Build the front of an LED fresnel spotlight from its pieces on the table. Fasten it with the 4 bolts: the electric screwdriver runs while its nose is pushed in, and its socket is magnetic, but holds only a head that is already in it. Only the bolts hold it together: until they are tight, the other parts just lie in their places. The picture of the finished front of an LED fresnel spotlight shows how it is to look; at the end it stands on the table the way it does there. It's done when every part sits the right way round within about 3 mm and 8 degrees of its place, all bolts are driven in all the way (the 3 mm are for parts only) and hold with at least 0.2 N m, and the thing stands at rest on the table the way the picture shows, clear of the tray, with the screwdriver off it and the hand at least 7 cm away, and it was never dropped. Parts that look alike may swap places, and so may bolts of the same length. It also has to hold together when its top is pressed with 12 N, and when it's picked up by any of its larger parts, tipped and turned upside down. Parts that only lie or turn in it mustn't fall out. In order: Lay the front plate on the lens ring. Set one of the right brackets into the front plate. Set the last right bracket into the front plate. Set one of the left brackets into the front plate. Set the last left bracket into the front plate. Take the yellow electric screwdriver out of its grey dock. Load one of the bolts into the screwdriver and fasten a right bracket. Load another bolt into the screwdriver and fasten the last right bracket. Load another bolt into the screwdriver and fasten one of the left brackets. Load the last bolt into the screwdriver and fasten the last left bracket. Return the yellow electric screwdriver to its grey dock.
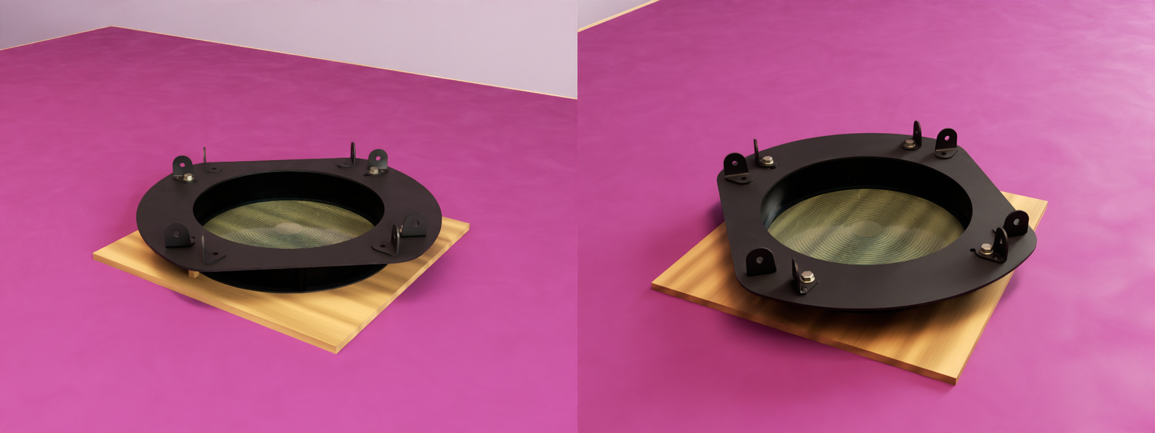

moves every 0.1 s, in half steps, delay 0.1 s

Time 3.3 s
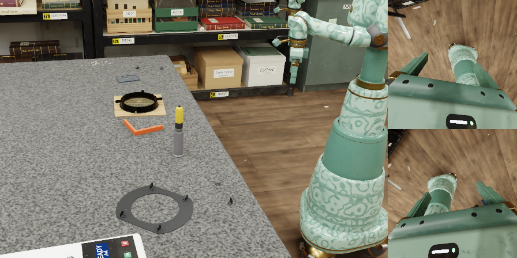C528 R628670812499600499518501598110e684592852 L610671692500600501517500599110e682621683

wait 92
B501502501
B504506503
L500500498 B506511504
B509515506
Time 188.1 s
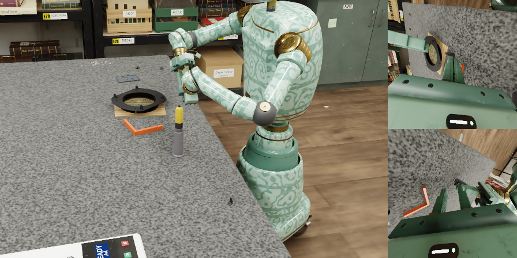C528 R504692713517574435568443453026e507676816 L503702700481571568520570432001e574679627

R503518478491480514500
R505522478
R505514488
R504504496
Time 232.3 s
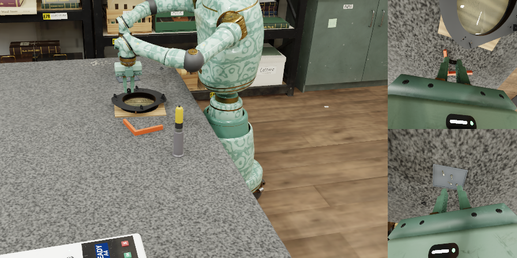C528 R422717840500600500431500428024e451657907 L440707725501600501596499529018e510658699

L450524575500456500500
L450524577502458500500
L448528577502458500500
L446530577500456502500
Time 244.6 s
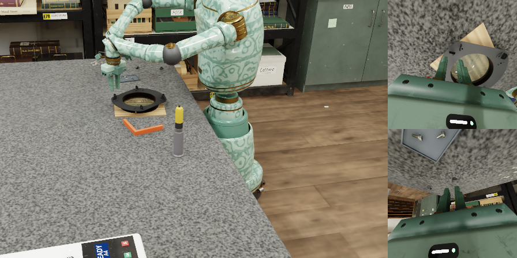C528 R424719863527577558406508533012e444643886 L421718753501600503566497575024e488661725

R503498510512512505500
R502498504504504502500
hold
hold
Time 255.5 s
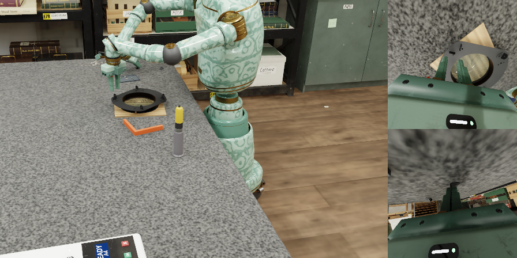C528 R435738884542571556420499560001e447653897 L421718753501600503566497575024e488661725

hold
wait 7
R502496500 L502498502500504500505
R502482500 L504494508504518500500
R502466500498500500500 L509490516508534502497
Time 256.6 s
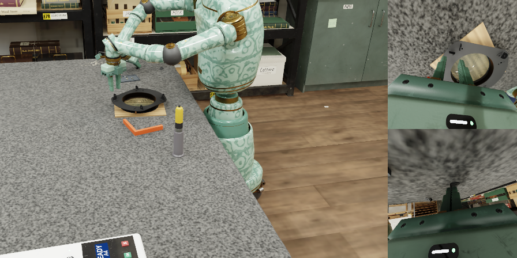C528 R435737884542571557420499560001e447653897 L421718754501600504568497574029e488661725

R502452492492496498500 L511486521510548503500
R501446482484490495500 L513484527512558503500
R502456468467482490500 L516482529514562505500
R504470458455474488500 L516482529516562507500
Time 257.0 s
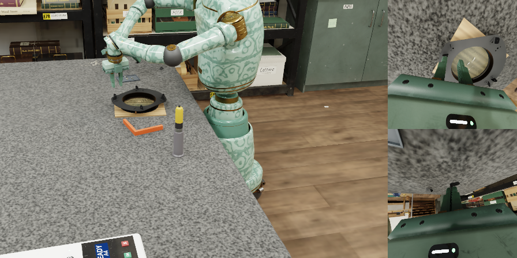C528 R435727881541575552417506556001e447647901 L423715759502599511590494544026e489662724

R506478452451468488500 L516484529516562509500
R505482448451464490500 L513484527514562509500
R505482448450464493500 L513484527515560511500
R503480446450464497500 L512482529517560513500
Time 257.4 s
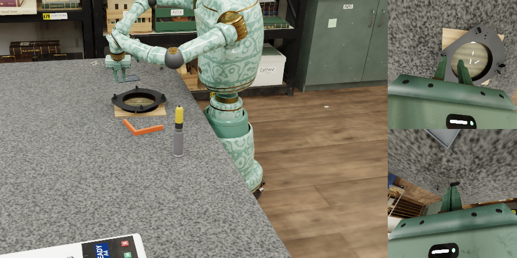C528 R436722869536589529408530523001e451646910 L427711766503597523600499493026e491666722

R503480448452462500500 L514482529517560515500
R503480448452460502500 L516482529515560517500
R505482446452460506500 L514482529515560519500
R505480444452460508500 L514482531517560519500
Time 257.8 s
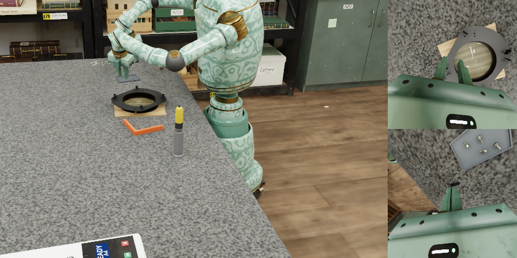C528 R436718859530595509406531489001e453648915 L429708772503595531589511457026e492668722

R505478444455460512500 L514484529517560521500
R505478444457458514500 L513482527517558523500
R505476444457458518500 L515480527517558525500
R505476446459460520500 L516480529517556527500
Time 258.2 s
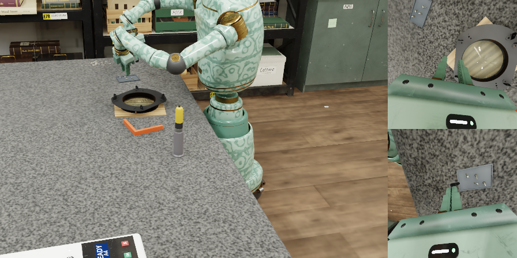C528 R437714846522597486412514454001e456651919 L432704778504591541560531426026e493671723

R505476446459460524500 L514482531517556527500
R503478446461460528500 L514484531517556527500
R503476444461460530500 L514484529518554531500e505528520
R503474444464460532500 L513482527518552533500
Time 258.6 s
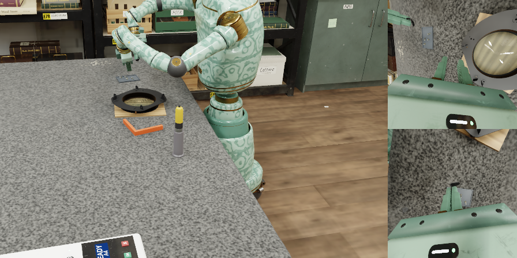C528 R438709835512593464430482430001e459655922 L435701785505586551518549415026e494675725

R503472444464462536500 L514482529518552533500
R505474446466464540500 L512482529518552533500
R505474448468466542500 L512482529520552535500
R503476448470468542500 L513482527520550537500
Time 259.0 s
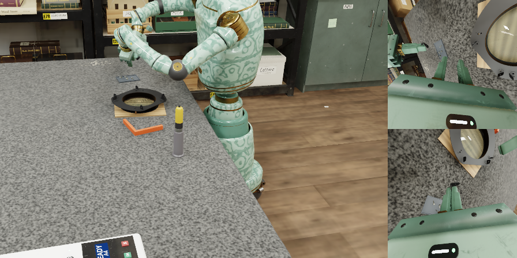C528 R439703823501583444461449424001e462660924 L438697791506580560473559424026e495681729

R501486446474474537500 L513482527518548539500
R501500446479480529500 L512484531518546539500
R500510458489490517500 L512496537516538533500
R499514474494496506500 L512510541511528525500
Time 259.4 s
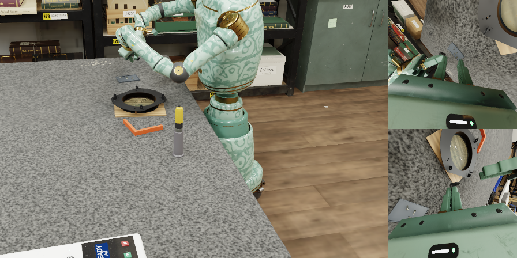C528 R439702812493571430490430429001e462667921 L441694798507572569431553451026e496687736

R501510488 L510518536507514514500
R502504496 L505518526e505520528
L503510512
hold
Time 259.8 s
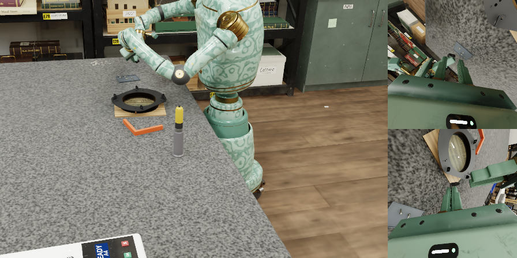C528 R440703810494571429490429430001e462669920 L442697803507571570425550457026e498691741

hold
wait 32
L500502504
L501508510502504500500
L503514518
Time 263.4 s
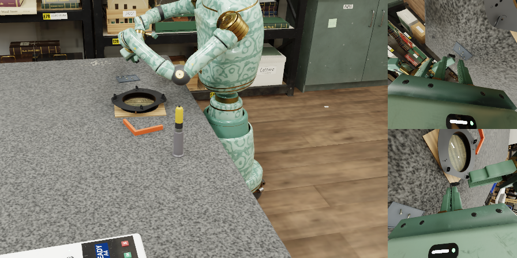C528 R439703810494571430490429430001e462669920 L442697804507571570425550457026e498691742

L503518520502502502500
L505518522
L505516518500502500500
L503512512
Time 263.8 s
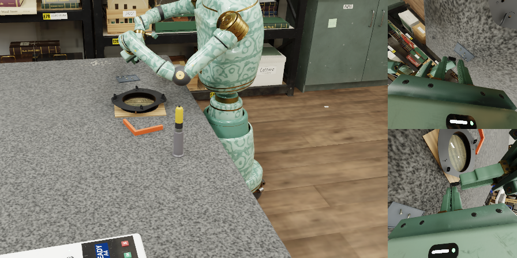C528 R439703810494571430490429430001e462669919 L442701808508570571424550459026e499694745

L502510508500500500500
L502506506
hold
hold
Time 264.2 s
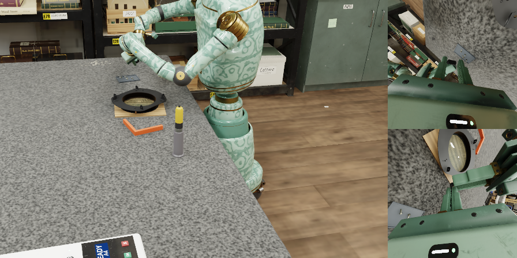C528 R439703810494571430490429430001e462669919 L443703810508570571424550460026e499695747

L500500500500500500474
hold
hold
hold
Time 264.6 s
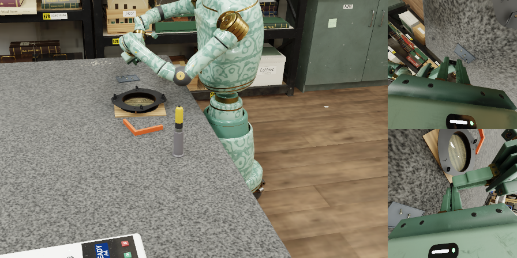C528 R439703810493571430490429430001e462669919 L443703810508570571424550460017e499695747

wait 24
R502498500500500500514
R502498500500500500509
hold
R500494506
R501488514
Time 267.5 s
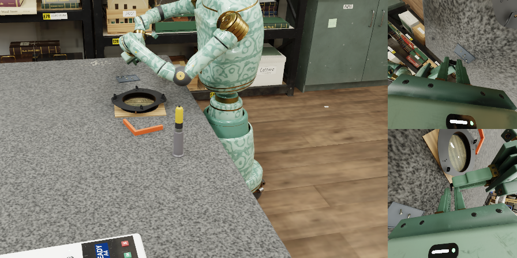C528 R440703810493571430490429430010e462669919 L442703810508570571424550459017e499695747

R503478524502502498500
R506472534502504496522 L502498500
R512482543509512484500 L503500488496498500500
R519500553516524467500 L505504472490498501500
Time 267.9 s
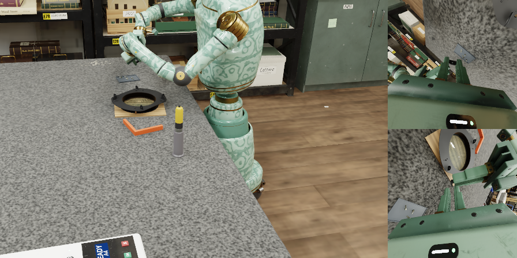C528 R440699815493571430488430430017e463665923 L443703810508570571424550460017e499695747

R521514555522534457500 L503510446484496499500
R521522555526540455500 L504514422476496499500
R523526553530542456500 L507518406472494497500e509484439
R525528555530542458500 L509520395468492498500
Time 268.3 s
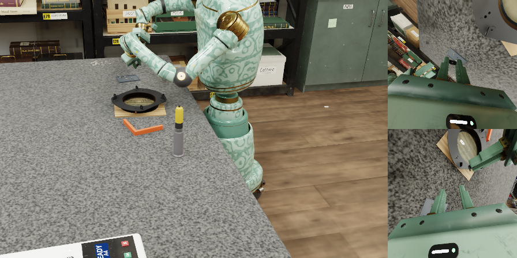C528 R444701826500581442455448427032e465660928 L443706799506577563425545452017e500693739

R525526555530544462500 L511522393468492500500
R523526555532546464500 L508520391466492500500
R523526555534548466500 L508518391466492500500
R521524555535548470500 L506516392468492500500e520480451
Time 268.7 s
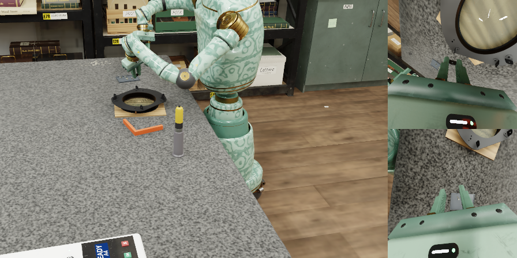C528 R448707837508591459423480440032e465656929 L445710777503590544429533438017e503689725

R521524555537548472500 L504516392468492502500
R521524553539548474500 L504518392466490502500
R523524553539550478500 L508518391466490502500
R523522553539550482500 L511516395468490502500
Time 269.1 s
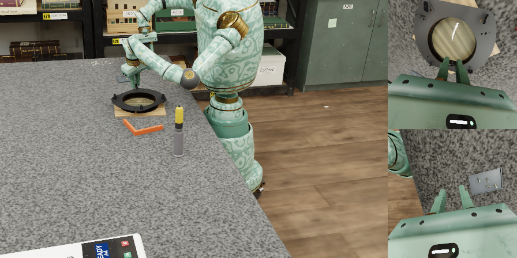C528 R452712849517596479405510470032e465653930 L446714753501598521433516428017e508685715

R521522553541550486500 L512524411472492503500e527506481
R519524553541550488500 L509534435480494503500
R519524553544550492500 L504540462488498501500
R519522555544550494500 L501538484
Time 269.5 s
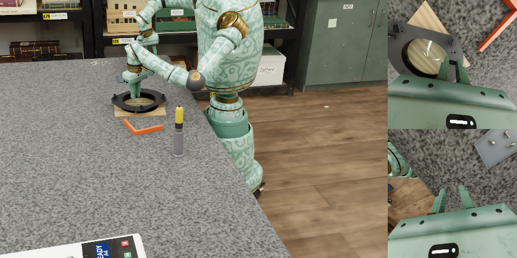C528 R456717860524597499403524511032e464652929 L448720734498600502437501422017e514685711

R521520555544550498500 L502528498
R521518555544548500500 L500518500
R521522555544546502500
R521526555542542506500
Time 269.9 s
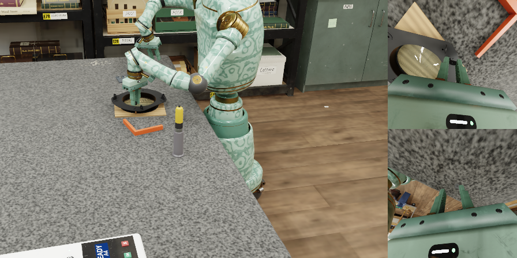C528 R460722873530593522418514555032e462650927 L448726732498600500437499422017e516689713

R523532549534532506500
R522538539522520505500
R519540527510508501500 L502500500
R517534519
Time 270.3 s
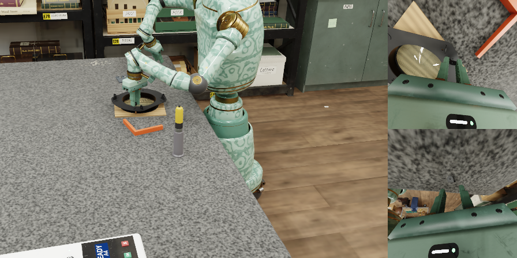C528 R464729882533588535430498572032e462652927 L448726732498600500437499422017e516689713

R513524511500500500500
R506514506
R504506502
hold
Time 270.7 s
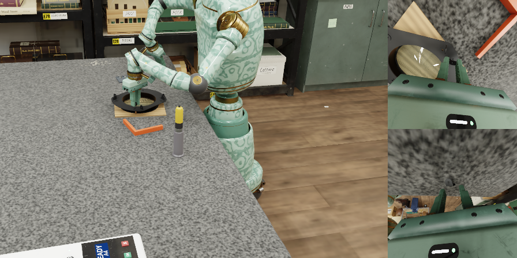C528 R467734885534587536431497572032e464654928 L448726732498600500437499422017e516689713

hold
R500500500
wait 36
L500500500500498500500
L500506502
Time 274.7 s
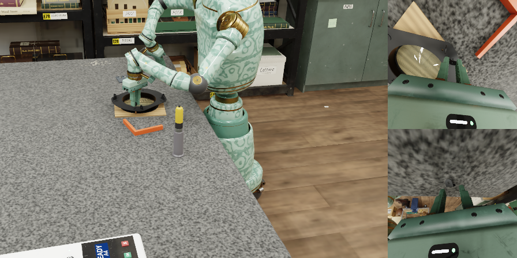C528 R467735885533587536431497572032e464654928 L448727732498600500437499422017e516689713

L500512504500498500500
L500514502
L500510500
L502508500
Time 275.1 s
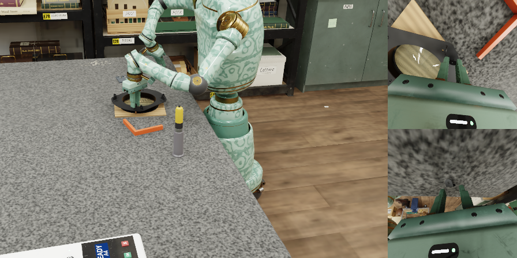C528 R467735885533587536431497572032e464655928 L448729732498600500438499421017e516690714

L502506500
L500502500
hold
hold
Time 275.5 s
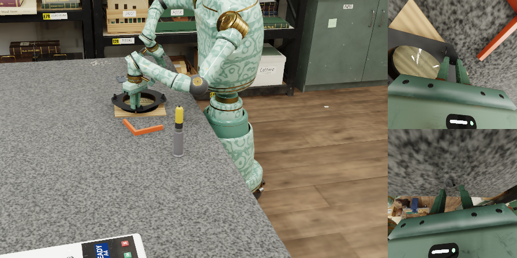C528 R467735885533587536431497572032e464654928 L448730732498600500438499421017e516691714

L500500498
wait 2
L502500500
hold
L502500502
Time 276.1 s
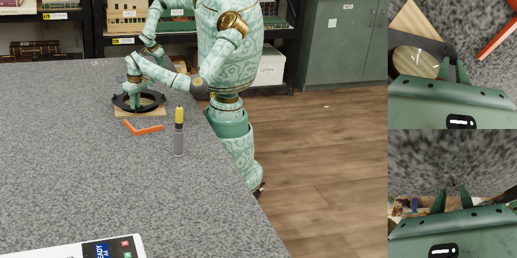C528 R467735885533587536431497572032e464655928 L448730732498600500438499421017e516691714

L502500502
hold
L500500502
L498500500
hold
L500500500
